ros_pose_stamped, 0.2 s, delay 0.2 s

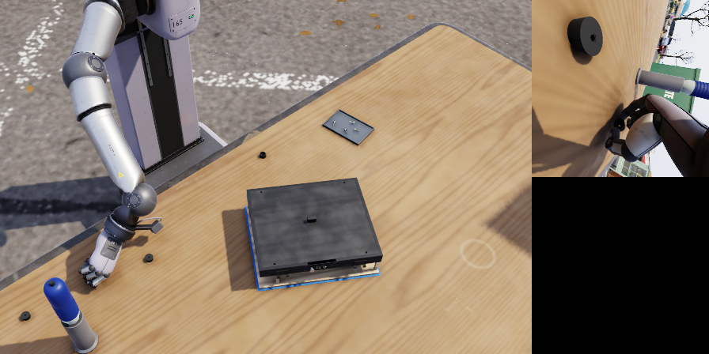R 520 -560 766, -50 -51 -70, 74 -68 -4, 6, tips 14 25 90, 15 51 92, 6 37 57, -8 35 51. Base. Camera 1203 -682 1788, -47 43 -77, 66 75 1
pose: {position: {x: 0.5199, y: -0.5597, z: 0.7663}, orientation: {x: 0.843, y: 0.377, z: -0.359, w: 0.139}}
gripper: {position: 0.0059}
thumb: {thumb_x: 0.0145, thumb_y: 0.0252, thumb_z: 0.0901}
index: {index_x: 0.0149, index_y: 0.0510, index_z: 0.0921}
middle: {middle_x: 0.0055, middle_y: 0.0366, middle_z: 0.0574}
ring: {ring_x: -0.0081, ring_y: 0.0345, ring_z: 0.0513}
base: {forward: 0.0000, left: 0.0000, turn_left: 0.000}

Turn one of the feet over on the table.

pose: {position: {x: 0.5211, y: -0.5585, z: 0.7681}, orientation: {x: 0.886, y: 0.400, z: -0.220, w: 0.076}}
gripper: {position: 0.0023}
thumb: {thumb_x: 0.0144, thumb_y: 0.0269, thumb_z: 0.0893}
index: {index_x: 0.0154, index_y: 0.0476, index_z: 0.0906}
middle: {middle_x: 0.0055, middle_y: 0.0366, middle_z: 0.0582}
ring: {ring_x: -0.0081, ring_y: 0.0345, ring_z: 0.0512}
